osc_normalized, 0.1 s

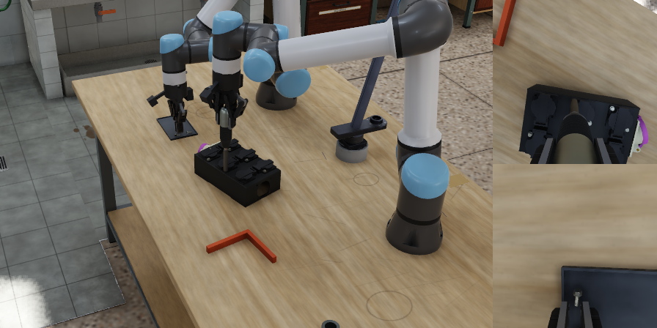R 468 -322 803, 0 15 -99, 1 -99 -15, 10. L 448 28 1008, 2 1 -100, 47 -88 0, 34. Camera 1084 1538 1946, -35 -76 -55, -91 41 2

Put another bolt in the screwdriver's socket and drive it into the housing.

[0.000, 0.000, 0.000, 0.000, 0.000, 0.000, 0.77, -0.002, 0.000, 0.006, 0.000, 0.000, 0.000, 0.44]
